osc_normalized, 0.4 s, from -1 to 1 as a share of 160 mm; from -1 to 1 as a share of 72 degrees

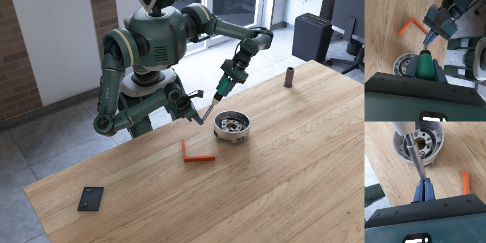R 371 -50 104, 23 51 -83, 91 -41 0, 4. L 411 37 245, -21 -45 -87, -98 12 17, 34. Base. Camera 1354 -945 1130, -61 50 -61, 64 77 -2

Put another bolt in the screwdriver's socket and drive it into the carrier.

[0.002, 0.000, -0.003, 0.000, 0.000, 0.000, 0.68, 0.000, 0.000, 0.000, 0.000, 0.000, 0.000, 0.72, 0.000, 0.000, 0.000]
